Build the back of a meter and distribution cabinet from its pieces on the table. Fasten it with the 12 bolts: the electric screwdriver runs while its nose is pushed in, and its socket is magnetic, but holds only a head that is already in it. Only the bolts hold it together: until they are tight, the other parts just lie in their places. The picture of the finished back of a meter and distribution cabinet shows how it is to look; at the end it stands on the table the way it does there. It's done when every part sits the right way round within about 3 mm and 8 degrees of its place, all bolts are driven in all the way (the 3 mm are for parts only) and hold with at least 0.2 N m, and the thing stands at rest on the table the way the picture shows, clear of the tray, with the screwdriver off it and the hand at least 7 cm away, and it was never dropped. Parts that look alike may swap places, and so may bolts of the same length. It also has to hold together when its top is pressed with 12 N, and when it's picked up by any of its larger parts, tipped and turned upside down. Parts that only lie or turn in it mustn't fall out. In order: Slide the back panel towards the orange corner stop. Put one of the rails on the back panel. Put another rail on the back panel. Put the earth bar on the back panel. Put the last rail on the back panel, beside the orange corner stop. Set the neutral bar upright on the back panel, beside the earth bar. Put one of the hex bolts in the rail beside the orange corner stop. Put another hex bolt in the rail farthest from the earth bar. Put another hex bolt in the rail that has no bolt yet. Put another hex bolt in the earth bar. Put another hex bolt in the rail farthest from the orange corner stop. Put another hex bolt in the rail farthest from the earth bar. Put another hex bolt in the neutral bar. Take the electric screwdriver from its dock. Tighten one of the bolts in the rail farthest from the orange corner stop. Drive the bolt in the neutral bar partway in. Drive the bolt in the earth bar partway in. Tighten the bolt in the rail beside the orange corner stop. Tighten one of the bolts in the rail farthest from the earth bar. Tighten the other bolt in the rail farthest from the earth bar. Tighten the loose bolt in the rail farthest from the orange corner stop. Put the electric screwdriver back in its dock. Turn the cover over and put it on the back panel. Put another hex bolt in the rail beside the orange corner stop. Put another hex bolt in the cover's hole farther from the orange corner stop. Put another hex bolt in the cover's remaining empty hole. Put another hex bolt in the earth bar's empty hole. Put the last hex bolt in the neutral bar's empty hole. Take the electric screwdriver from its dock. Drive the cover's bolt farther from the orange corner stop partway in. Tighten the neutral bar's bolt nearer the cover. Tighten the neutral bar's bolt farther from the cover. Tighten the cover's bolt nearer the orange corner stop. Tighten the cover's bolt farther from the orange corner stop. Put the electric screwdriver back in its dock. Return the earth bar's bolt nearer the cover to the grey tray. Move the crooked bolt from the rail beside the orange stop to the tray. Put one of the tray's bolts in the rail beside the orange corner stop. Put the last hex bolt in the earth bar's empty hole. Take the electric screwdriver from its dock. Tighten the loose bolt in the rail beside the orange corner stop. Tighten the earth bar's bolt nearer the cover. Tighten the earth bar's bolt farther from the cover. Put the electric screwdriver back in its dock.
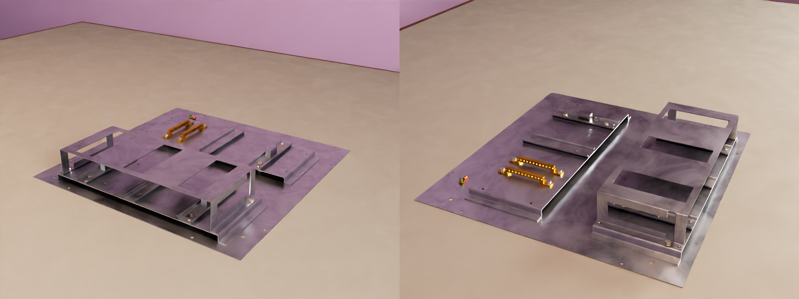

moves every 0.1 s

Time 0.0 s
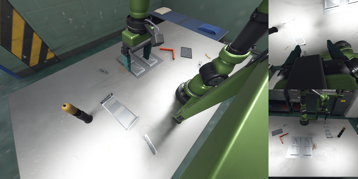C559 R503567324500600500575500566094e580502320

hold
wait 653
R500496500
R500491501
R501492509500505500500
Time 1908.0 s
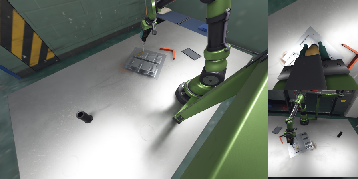C559 R518597432480591536587500549037e558513346

hold
hold
hold
hold
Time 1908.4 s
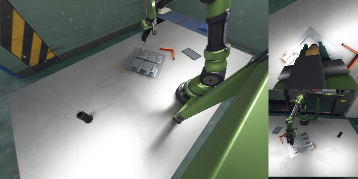C559 R518597432480591536587500549037e558513346

hold
hold
hold
hold
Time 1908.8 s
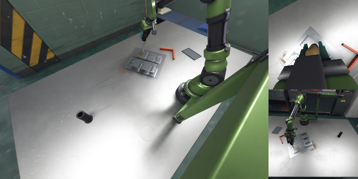C559 R518597432480591536587500549037e558513346

R500500500
R500501500
R500502500
R500503500
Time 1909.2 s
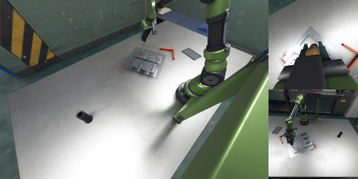C559 R518597432480591536587500549037e557513346

R500505500
R500506500
R500506500
hold
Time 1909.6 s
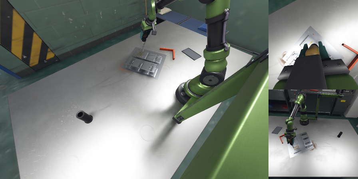C559 R518597432480591536587500549037e557513346

hold
hold
hold
hold
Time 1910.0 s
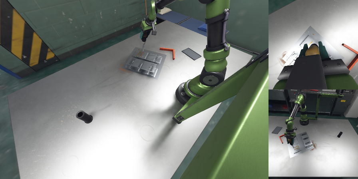C559 R518598432480591536587500549037e557513346

hold
hold
R500505500
hold
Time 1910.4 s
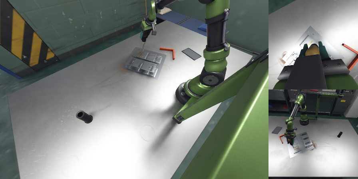C559 R518598432480591536587500549037e557514346

hold
hold
hold
hold
